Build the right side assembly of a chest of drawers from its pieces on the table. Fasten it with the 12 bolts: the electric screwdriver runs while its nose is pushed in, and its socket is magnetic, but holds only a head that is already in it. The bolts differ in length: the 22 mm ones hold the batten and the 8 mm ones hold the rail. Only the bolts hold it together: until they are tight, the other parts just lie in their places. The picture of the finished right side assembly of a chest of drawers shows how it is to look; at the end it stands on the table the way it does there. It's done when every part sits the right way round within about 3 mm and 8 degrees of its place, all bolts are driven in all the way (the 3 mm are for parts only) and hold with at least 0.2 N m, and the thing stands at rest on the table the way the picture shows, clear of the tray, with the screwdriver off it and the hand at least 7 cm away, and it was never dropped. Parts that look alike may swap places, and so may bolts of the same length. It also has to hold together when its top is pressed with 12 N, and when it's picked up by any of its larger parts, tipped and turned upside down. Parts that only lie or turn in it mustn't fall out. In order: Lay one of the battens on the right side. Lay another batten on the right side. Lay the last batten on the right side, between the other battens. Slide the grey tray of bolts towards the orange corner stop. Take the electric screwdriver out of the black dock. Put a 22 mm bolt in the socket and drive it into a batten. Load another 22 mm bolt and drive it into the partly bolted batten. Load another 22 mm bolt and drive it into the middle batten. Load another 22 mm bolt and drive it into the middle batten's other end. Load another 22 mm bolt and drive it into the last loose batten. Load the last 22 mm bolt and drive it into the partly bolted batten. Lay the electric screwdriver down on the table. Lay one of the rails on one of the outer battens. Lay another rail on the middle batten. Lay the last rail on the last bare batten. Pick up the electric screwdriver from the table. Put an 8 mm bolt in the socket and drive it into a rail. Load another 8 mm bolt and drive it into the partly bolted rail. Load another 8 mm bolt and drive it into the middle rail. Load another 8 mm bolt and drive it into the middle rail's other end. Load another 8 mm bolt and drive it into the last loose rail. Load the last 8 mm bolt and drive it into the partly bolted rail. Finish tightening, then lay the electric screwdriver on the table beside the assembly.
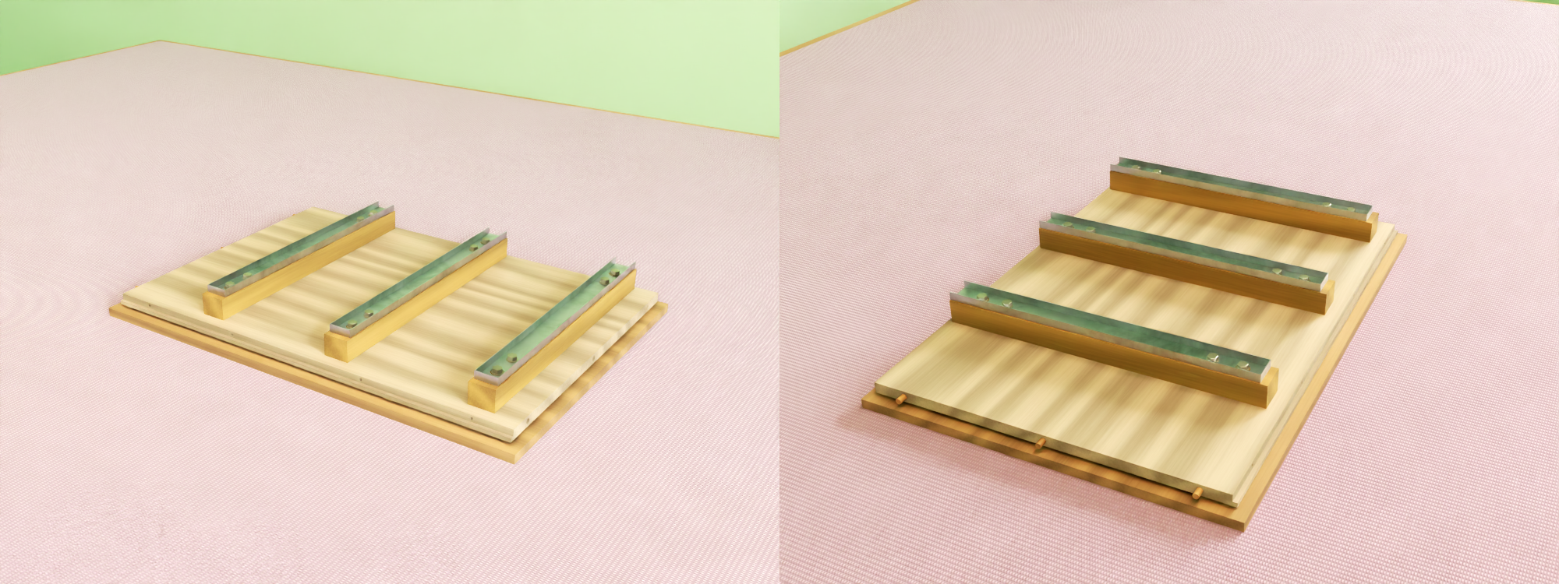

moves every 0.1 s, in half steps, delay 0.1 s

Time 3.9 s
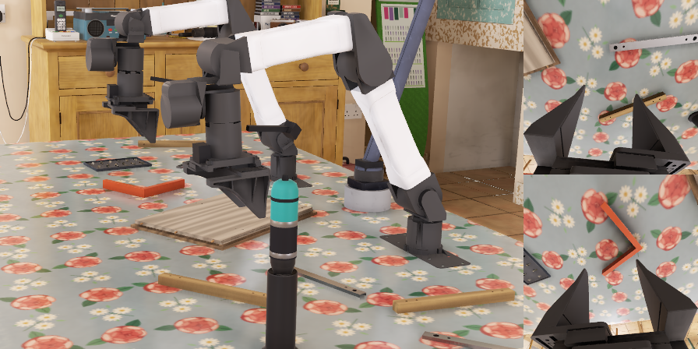C513 R437592724500600499539499408075 L495596588499600500540501409075

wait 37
R498500504 L501502498
R490504513497502501500 L499504493500504500500
R479508530495504502500 L497508488501508503496
R464516554490508504500 L494514478501516503500
R451522575486510507497 L491518470502526505496
R442526591484512513500 L490522463502534505500
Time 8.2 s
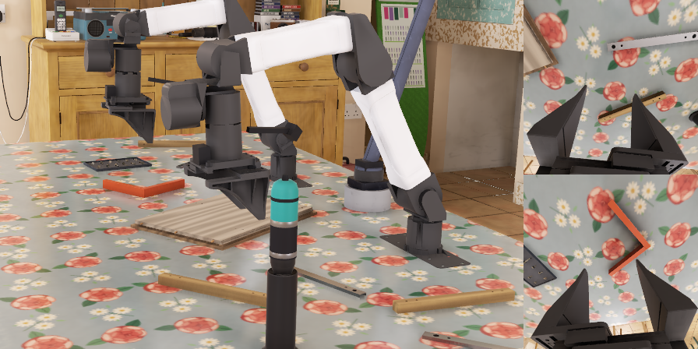C513 R434594729500600498534498406075 L495597586499600501538501408067

R439526602482512516500 L488524458501540507496
R439526609483512519500 L487526453501544509500
R442524617484512522497 L486528451501548509497
R450522622486510522500 L484528450500548511500
R459518626486510522500 L483530449500550511496
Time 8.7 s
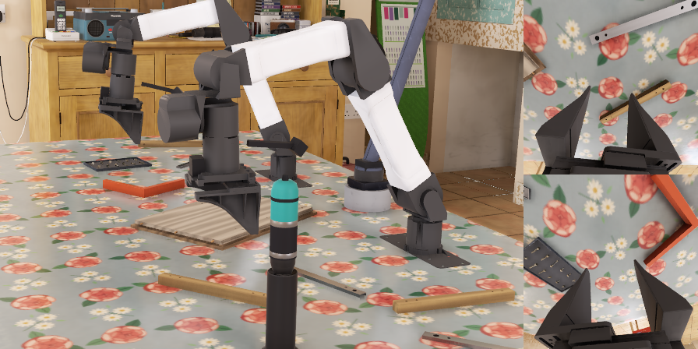C513 R426599751493599491522492403069 L494601578497600502519502402060

R466518627488510523500 L482528445498550510500
R470520626490508524500 L483530443498550510496
R479520626494508525500 L483528443498550510500
R487522627495508526497 L484526445498550510496
R499520630497508527500 L484526445498550510500
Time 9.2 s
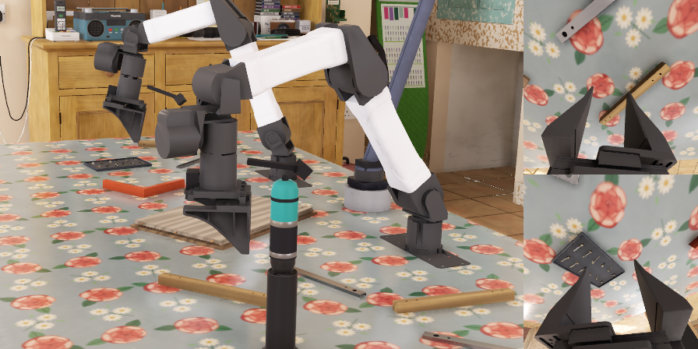C513 R423603777481597487511489401069 L493606569493600502494502400048

R505518632500508526500 L484524445495550511496
R511514633502508527500 L483526443495550511500
R515512633503508528497 L482526445495548511497
R522510631506508527500 L484530450496546509500
R528508629506508527500 L484528456496542509500
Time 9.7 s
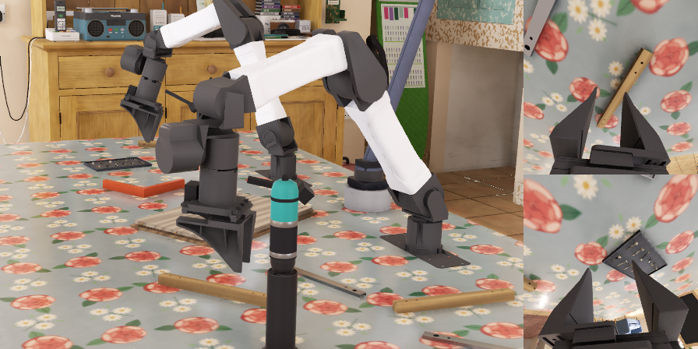C513 R428607802469594490501490401063 L492611559490599503469500405041

R533508627509508525500 L486530466497534507500
R540508626511508524500 L487530475498528506500
R550510623514508523500 L488534486
R554512619514508523497 L488532493498514504503
R550510602513506521507 L490530498
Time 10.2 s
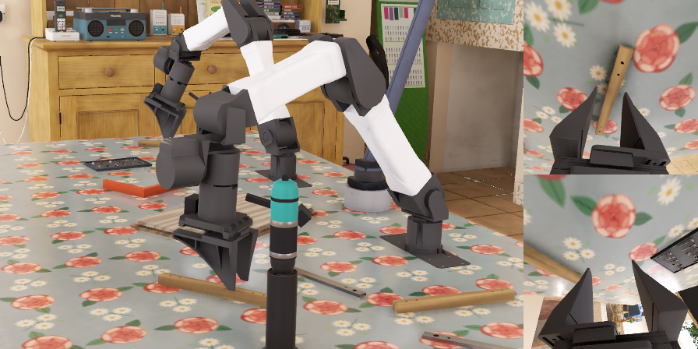C513 R438610826457590499491494401063 L490616554488599503454497411041

R539506582512502518514 L490524498498506504497
R523504553512498514500 L491518496
R509504530509496510486
R500502515506496507500
L494506499501502503506
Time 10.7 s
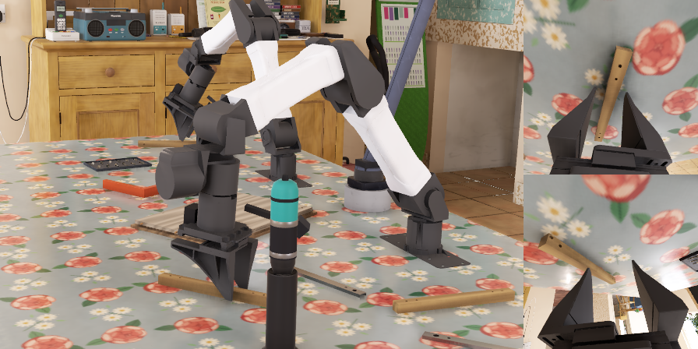C513 R447612838451587506487499401060 L490619554487599503452496412044

L496504500
hold
hold
hold
hold
L497504501
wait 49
L497502501500502500460
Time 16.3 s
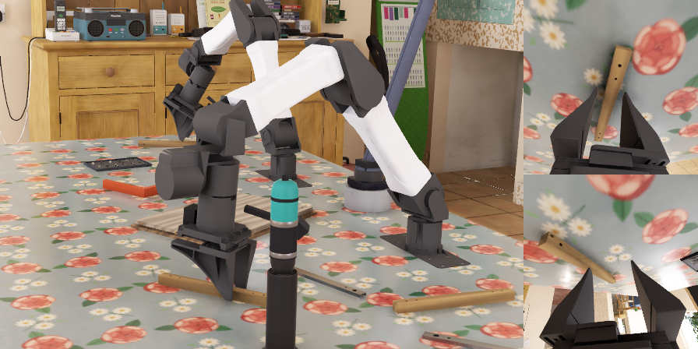C513 R446611839451587506487500401060 L490620554487599503452496412040

hold
hold
hold
L496498498
L496484500
L494470504
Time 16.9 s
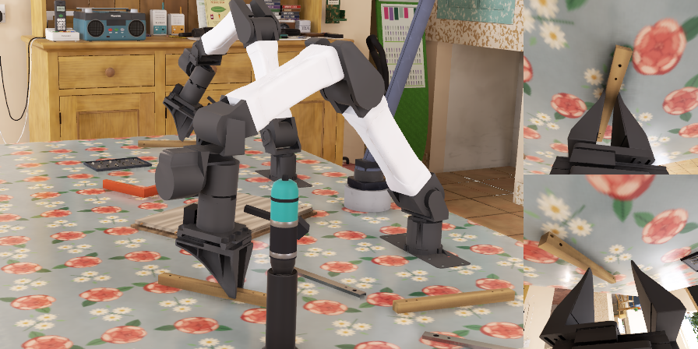C513 R446611839451587506487500401060 L489619554487599503452496412016

L494454515
L489448530
L478448556
L468458580502500496500
L459470606502500496500
